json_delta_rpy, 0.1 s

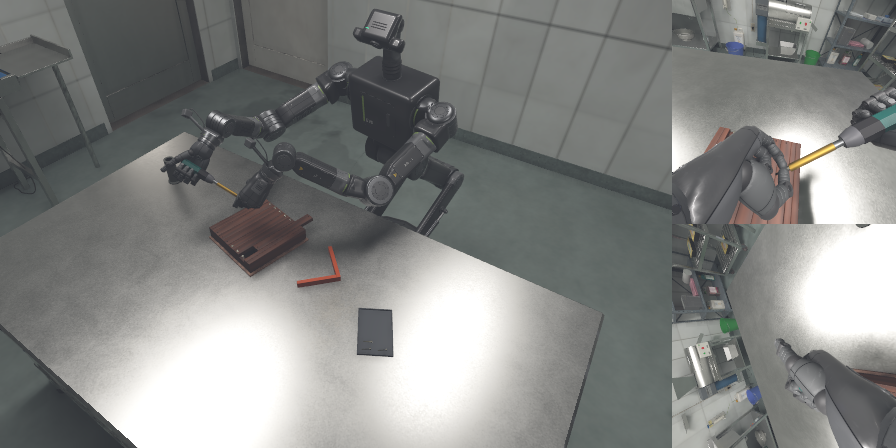R 796 -211 241, 88 47 3, 26 -43 -86, 0, tips 65 95 80, 22 43 71, 5 42 71, -11 40 70, -29 46 72. L 663 -98 141, 6 -69 -72, -90 -35 26, 0, tips 17 -40 106, 19 -53 108, 6 -44 65, -10 -42 57, -22 -41 52. Base. Camera 1242 891 1059, -53 -51 -68, -70 72 1

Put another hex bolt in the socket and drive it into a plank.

{}
